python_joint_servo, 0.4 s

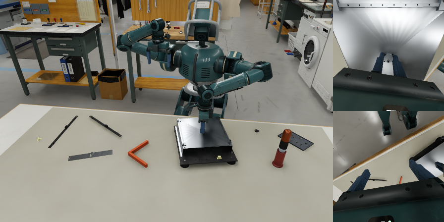R joints 121 42 -72 110 -51 115 -99, 315 -161 333, 0 0 -100, 0 100 0, 110. L joints 112 34 -116 93 -73 76 -22, 499 166 90, 1 0 -100, -96 -26 -1, 24. Torso joints 256. Base. Camera 1473 412 822, -77 -35 -53, -41 91 -2
right.servo_j([2.120, 0.729, -1.263, 1.914, -0.896, 2.009, -1.734])
right.gripper.move(0.110)
left.servo_j([1.952, 0.589, -2.019, 1.615, -1.273, 1.334, -0.380])
left.gripper.move(0.024)
torso.move(0.256)
base.move(0.000, 0.000, 0.000)

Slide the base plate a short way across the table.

right.servo_j([2.121, 0.732, -1.262, 1.917, -0.895, 2.008, -1.732])
left.servo_j([1.957, 0.590, -2.015, 1.634, -1.258, 1.344, -0.369])
left.gripper.move(0.000)
